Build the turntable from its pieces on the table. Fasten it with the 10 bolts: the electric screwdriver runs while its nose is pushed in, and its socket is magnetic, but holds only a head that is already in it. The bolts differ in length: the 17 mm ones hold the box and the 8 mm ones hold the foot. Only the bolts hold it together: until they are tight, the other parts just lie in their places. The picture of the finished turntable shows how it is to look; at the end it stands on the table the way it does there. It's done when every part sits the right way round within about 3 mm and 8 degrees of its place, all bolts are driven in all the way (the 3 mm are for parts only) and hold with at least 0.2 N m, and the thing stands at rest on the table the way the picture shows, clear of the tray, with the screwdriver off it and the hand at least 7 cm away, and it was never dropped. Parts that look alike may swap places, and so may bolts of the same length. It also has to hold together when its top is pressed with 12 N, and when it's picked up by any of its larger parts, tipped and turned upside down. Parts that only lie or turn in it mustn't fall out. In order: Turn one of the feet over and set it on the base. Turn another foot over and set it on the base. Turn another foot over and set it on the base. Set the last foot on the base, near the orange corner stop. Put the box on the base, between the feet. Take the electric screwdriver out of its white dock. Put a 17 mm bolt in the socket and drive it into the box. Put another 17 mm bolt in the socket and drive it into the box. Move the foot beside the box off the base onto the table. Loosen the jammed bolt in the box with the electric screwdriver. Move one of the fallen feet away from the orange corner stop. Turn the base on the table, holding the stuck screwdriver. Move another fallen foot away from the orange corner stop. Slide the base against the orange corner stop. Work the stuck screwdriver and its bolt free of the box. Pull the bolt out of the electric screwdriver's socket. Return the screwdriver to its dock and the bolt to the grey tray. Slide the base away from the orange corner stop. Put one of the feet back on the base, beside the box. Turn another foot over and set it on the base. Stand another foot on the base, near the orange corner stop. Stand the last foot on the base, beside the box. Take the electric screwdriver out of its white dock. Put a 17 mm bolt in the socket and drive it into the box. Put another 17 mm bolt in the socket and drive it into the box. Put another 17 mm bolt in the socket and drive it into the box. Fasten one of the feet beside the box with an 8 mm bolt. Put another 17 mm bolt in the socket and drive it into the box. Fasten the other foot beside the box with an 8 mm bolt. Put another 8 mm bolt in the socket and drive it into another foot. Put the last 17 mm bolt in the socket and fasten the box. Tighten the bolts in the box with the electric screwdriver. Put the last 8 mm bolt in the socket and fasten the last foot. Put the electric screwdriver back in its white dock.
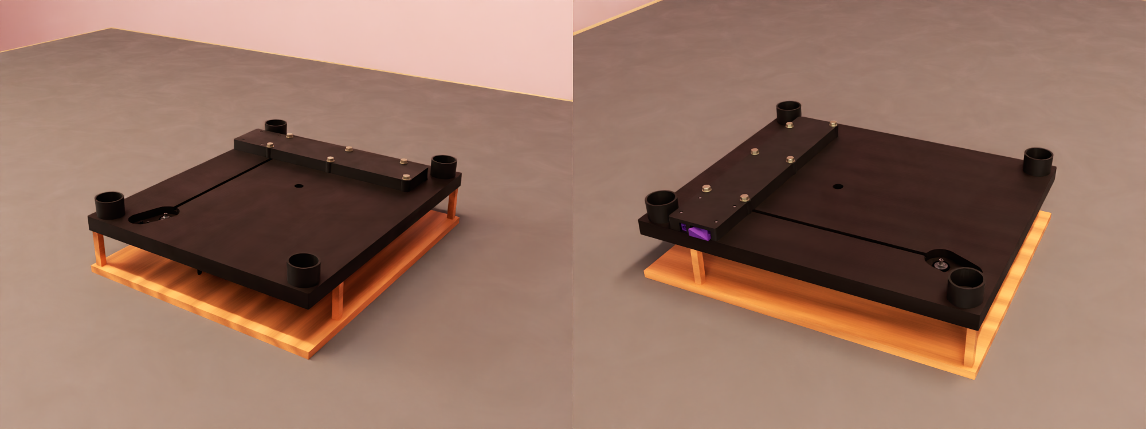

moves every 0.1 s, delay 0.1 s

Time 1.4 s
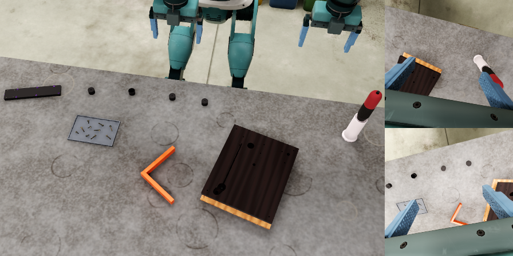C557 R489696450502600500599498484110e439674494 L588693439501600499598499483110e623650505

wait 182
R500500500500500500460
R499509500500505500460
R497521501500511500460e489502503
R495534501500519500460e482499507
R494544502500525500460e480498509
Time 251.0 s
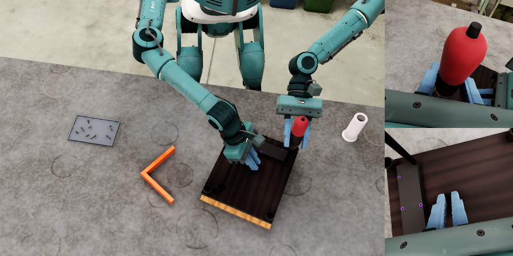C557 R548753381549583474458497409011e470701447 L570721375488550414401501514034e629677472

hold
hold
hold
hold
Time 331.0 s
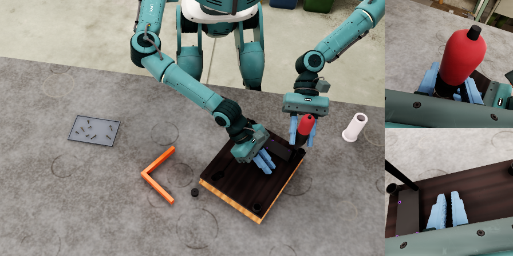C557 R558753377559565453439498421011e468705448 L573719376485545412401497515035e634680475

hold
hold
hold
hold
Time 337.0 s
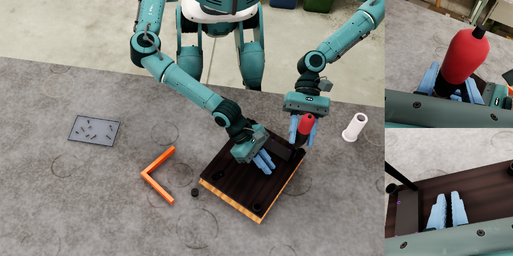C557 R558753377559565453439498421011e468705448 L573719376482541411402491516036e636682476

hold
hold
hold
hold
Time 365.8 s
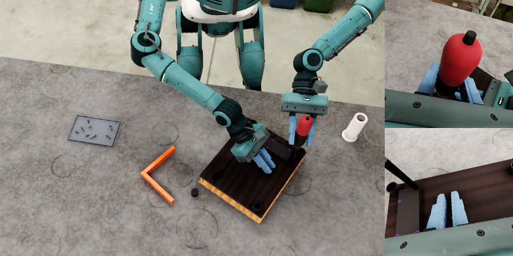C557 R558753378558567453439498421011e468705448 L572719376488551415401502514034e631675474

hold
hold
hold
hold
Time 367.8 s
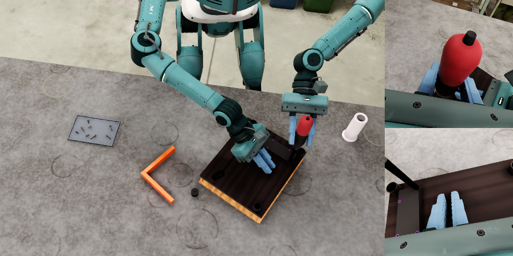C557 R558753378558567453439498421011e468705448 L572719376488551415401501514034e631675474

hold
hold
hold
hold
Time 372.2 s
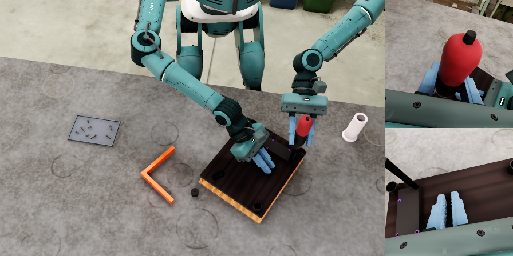C557 R558753378558567453439498421011e468705448 L572719376489550414401502514034e631676473

L501506499
L501505499
hold
L501508499
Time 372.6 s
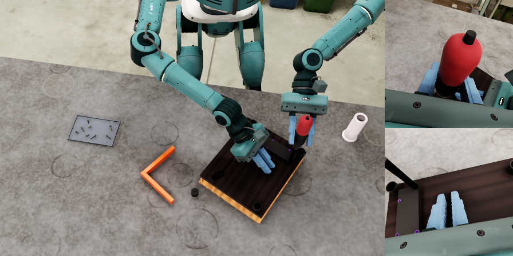C557 R558753378558567453439498421011e468705448 L572719376488550414401502514034e631676474

L501511499
L501512499
hold
hold
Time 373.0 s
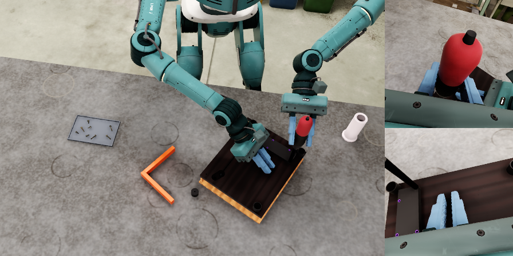C557 R558753378558567453439498421011e468705448 L573720376489550414401501513034e631676473

L500509499502501500500
hold
hold
hold
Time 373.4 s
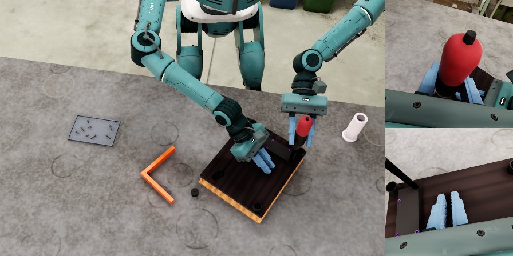C557 R558753378558567453439498421011e468705448 L572720376489550414401502514034e631676473

hold
hold
hold
hold
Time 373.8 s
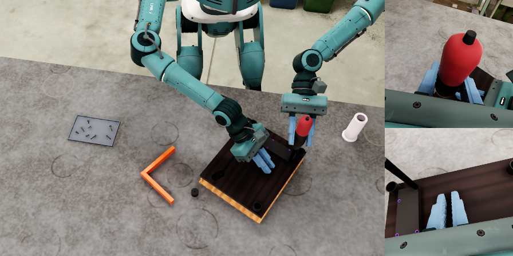C557 R558753378558567453439498421011e468705448 L572720376489550414401502514034e631676473

hold
hold
hold
hold
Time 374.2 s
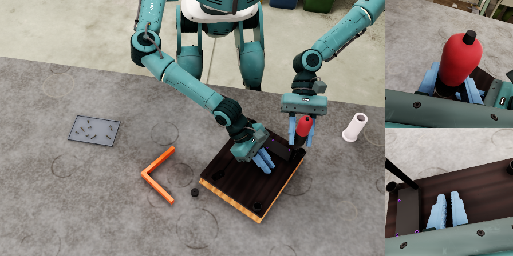C557 R558753378558567453439498421011e468705448 L572720376489550414401502514034e631676473

hold
hold
hold
hold
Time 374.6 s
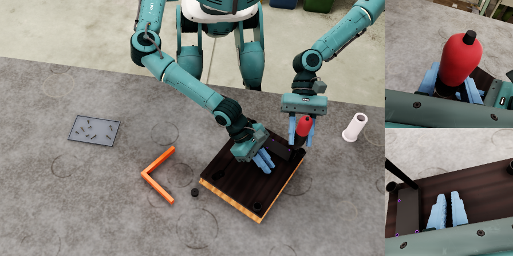C557 R558753378558567453439498421011e468705448 L572720376489550414401502514034e631676473

hold
hold
hold
hold
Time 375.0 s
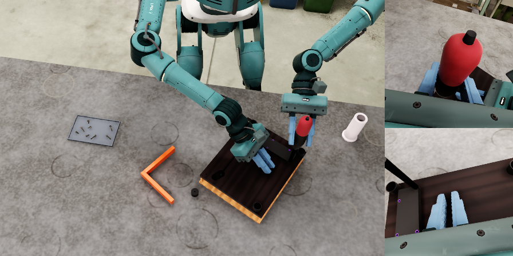C557 R558753378558567453439498421011e468705448 L572720376489550414401502514034e631676473

hold
hold
hold
hold
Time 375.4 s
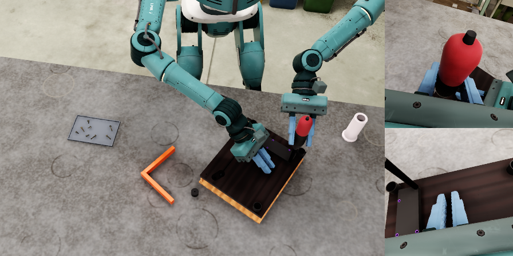C557 R558753378558567453439498421011e468705448 L572720376489550414401502514034e631676473

hold
hold
hold
hold
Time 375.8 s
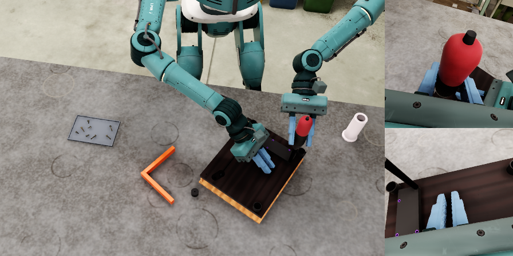C557 R558753378558567453439498421011e468705448 L572720376489550414401502514034e631676473

hold
hold
hold
hold
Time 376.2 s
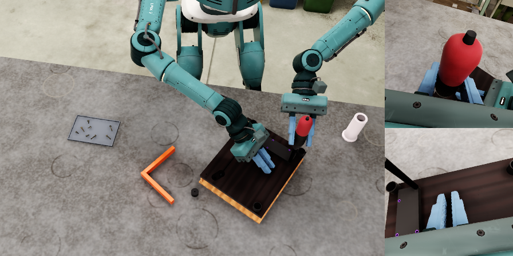C557 R558753378558567453439498421011e468705448 L572720376489550414401502514034e631676473

hold
hold
hold
hold
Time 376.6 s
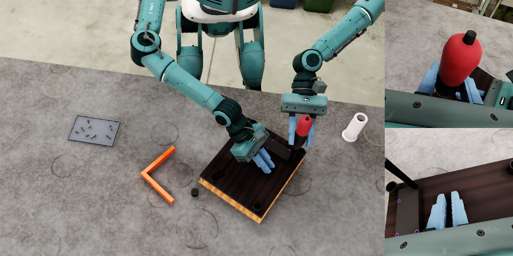C557 R558753378558567453439498421011e468705448 L572720376489550414401502514034e631676473

hold
hold
hold
hold
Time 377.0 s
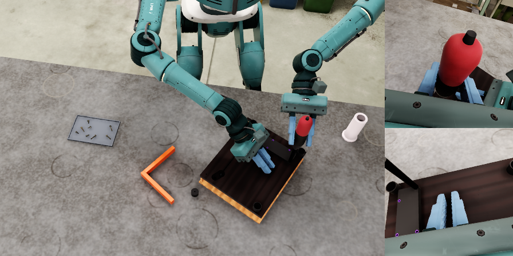C557 R558753378558567453439498421011e468705448 L572720376489550414401502514034e631676473

hold
hold
hold
hold
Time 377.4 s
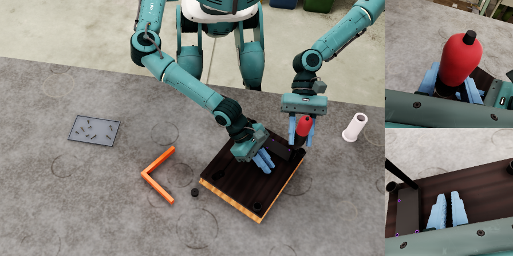C557 R558753378558567453439498421011e468705448 L572720376489550414401502514034e631676473

hold
hold
hold
hold
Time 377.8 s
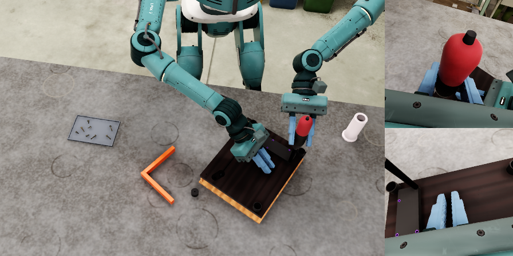C557 R558753378558567453439498421011e468705448 L572720376489550414401502514034e631676473

hold
hold
hold
hold
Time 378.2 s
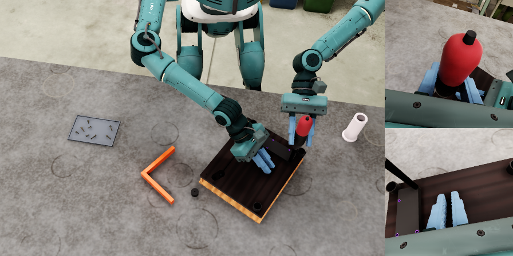C557 R558753378558567453439498421011e468705448 L572720376489550414401502514034e631676473

hold
hold
hold
hold
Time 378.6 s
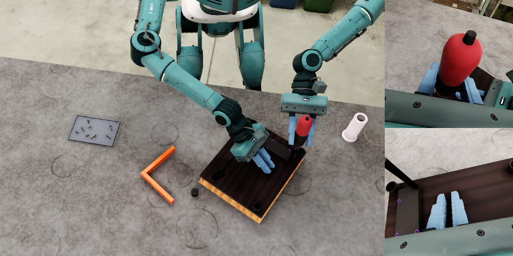C557 R558753378558567453439498421011e468705448 L572720376489550414401502514034e631676473

hold
hold
hold
hold
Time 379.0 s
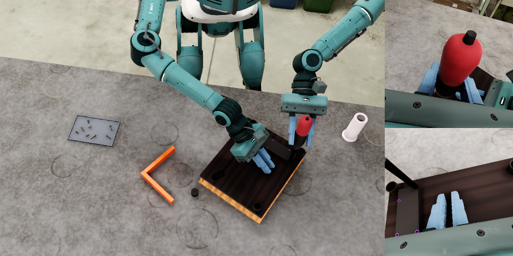C557 R558753378558567453439498421011e468705448 L572720376489550414401502514034e631676473

hold
hold
hold
hold
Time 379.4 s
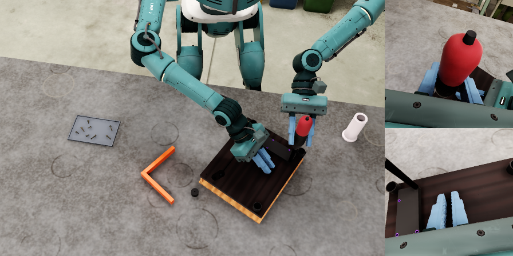C557 R558753378558567453439498421011e468705448 L572720376489550414401502514034e631676473

hold
hold
hold
hold
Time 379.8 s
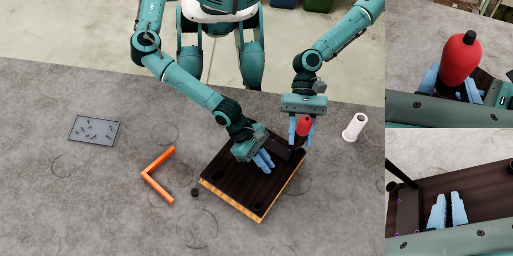C557 R558753378558567453439498421011e468705448 L572720376489550414401502514034e631676473

hold
hold
hold
hold
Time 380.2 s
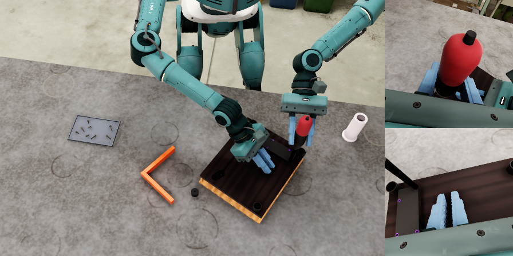C557 R558753378558567453439498421011e468705448 L572720376489550414401502514034e631676473

hold
hold
hold
hold
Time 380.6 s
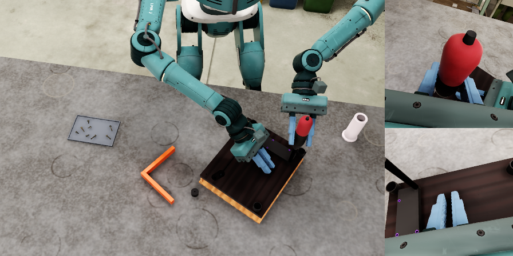C557 R558753378558567453439498421011e468705448 L572720376489550414401502514034e631676473

hold
hold
hold
hold
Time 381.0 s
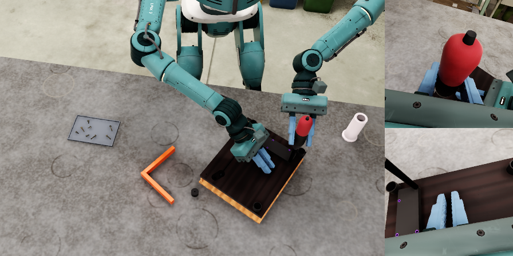C557 R558753378558567453439498421011e468705448 L572720376489550414401502514034e631676473

hold
hold
hold
hold
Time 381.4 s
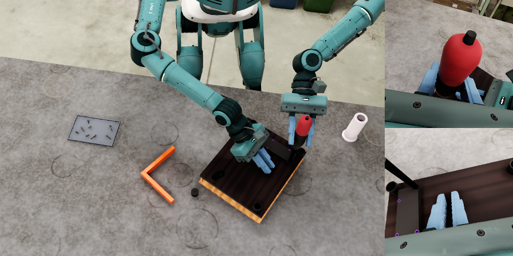C557 R558753378558567453439498421011e468705448 L572720376489550414401502514034e631676473

hold
hold
hold
hold
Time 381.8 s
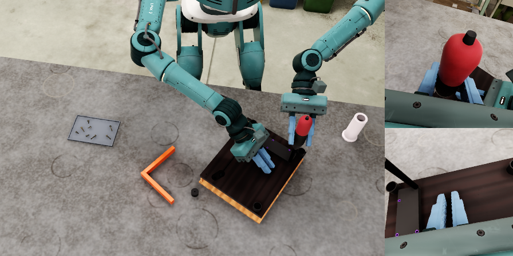C557 R558753378558567453439498421011e468705448 L572720376489550414401502514034e631676473

hold
hold
hold
hold
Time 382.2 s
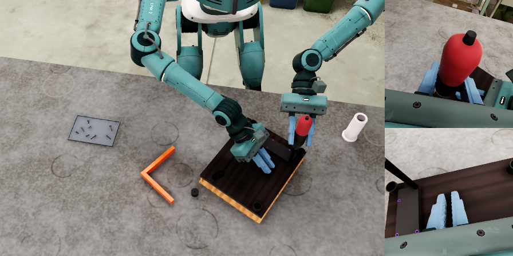C557 R558753378558567453439498421011e468705448 L572720376489550414401502514034e631676473

hold
hold
hold
hold
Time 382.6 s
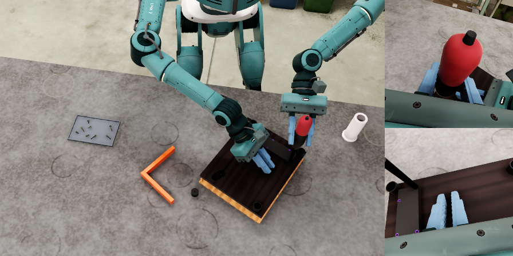C557 R558753378558567453439498421011e468705448 L572720376489550414401502514034e631676473

hold
hold
hold
hold
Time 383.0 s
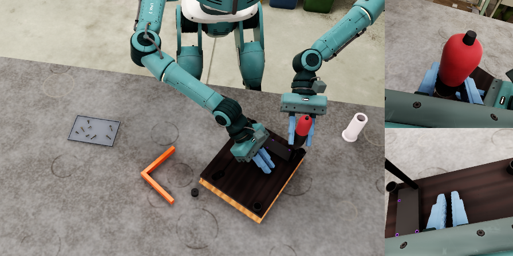C557 R558753378558567453439498421011e468705448 L572720376489550414401502514034e631676473

hold
hold
hold
hold
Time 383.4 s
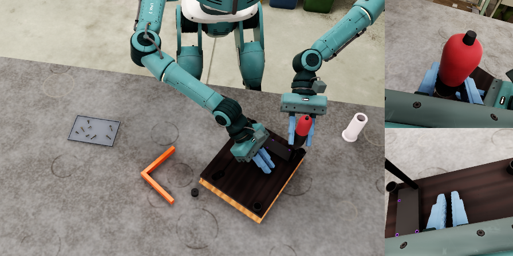C557 R558753378558567453439498421011e468705448 L572720376489550414401502514034e631676473

hold
hold
L501508499
L501506499
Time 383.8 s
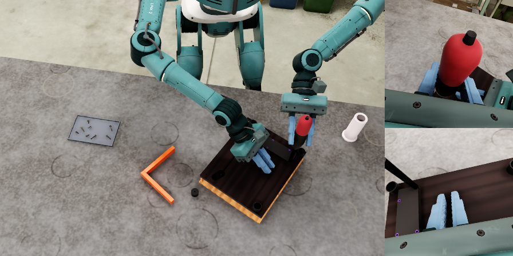C557 R558753378558567453439498421011e468705448 L572720376489550414401502514034e631676473

L501505499
L501505499
L501504499
L501504499
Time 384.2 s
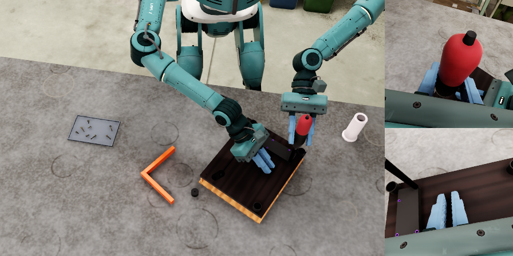C557 R558753378558567453439498421011e468705448 L572719376489550414401502514034e631676474

L501503499
L501502499
hold
L501501499
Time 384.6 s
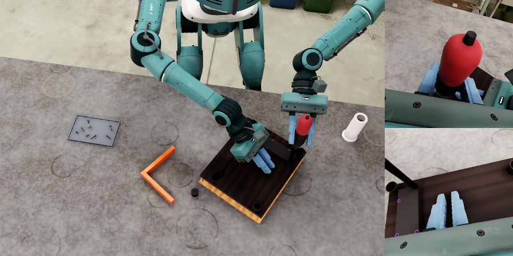C557 R558753378558567453439498421011e468705448 L572719376489551414401502514034e631676474

hold
hold
hold
hold
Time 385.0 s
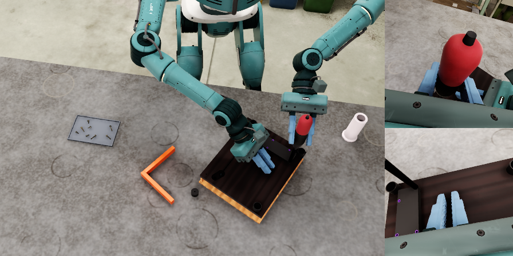C557 R558753378558567453439498421011e468705448 L572719376489551415401502514034e631676474

hold
hold
hold
hold
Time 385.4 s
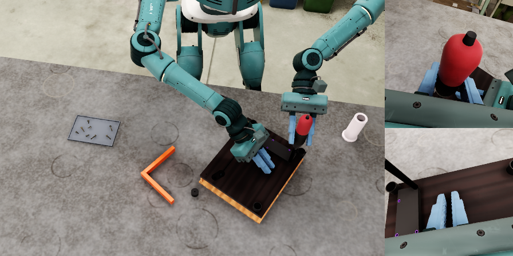C557 R558753378558567453439498421011e468705448 L572719376489551415401502514034e631676474

hold
hold
hold
hold
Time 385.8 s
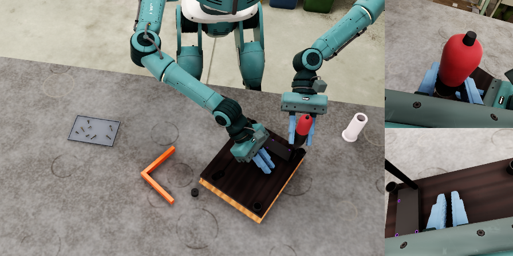C557 R558753378558567453439498421011e468705448 L572719376489551415401502514034e631676474

hold
hold
hold
hold
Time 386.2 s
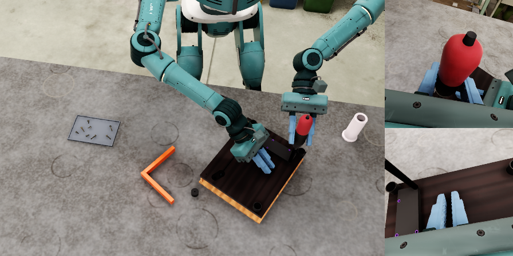C557 R558753378558567453439498421011e468705448 L572719376489551415401502514034e631675474

hold
hold
hold
hold
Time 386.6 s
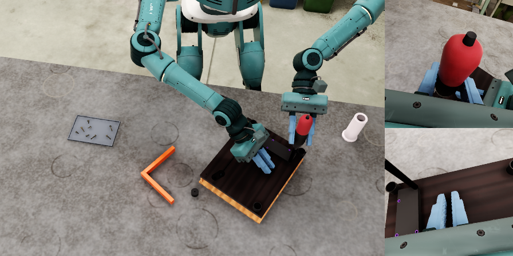C557 R558753378558567453439498421011e468705448 L572719376489551415401502514034e631675474

hold
hold
hold
hold
